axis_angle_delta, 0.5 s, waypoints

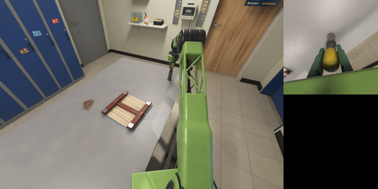R 1077 -223 153, 3 2 -100, 47 -88 0, 34. Base. Head -5 42. Camera 23 187 748, 74 -7 -67, -9 -100 0

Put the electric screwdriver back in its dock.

position: 0.0 -0.1 0.2; rotation: -0.11 0.99 -0.10 0.3; gripper: 4.9
base: 0.0 0.0 0.0
head: 0.1 0.1
